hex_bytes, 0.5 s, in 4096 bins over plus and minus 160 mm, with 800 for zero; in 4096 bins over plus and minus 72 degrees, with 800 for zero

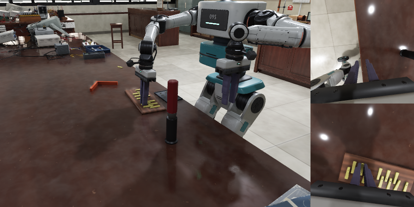R -57 462 1063, -7 100 -4, -47 0 88, 12. L 285 368 862, -1 100 0, -88 0 -48, 27. Base. Camera 489, 0 40 91, 100 0 0

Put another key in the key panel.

800800800800800800CA3800800800800800800CA2800800800
